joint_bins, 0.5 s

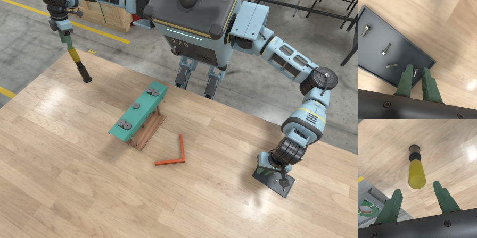R joints 138 93 -83 117 -89 103 -137, 395 -506 249, 21 -7 -98, 34 94 0, 58. L joints 88 75 -63 87 88 -81 -155, 485 519 32, 3 -10 -99, 26 -96 10, 18. Torso joints 354. Base. Camera 904 369 901, -47 -27 -84, -46 89 -2

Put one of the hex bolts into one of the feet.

128 128 128 128 128 128 128 134 123 126 127 126 127 134 129 41 128 128 128 128
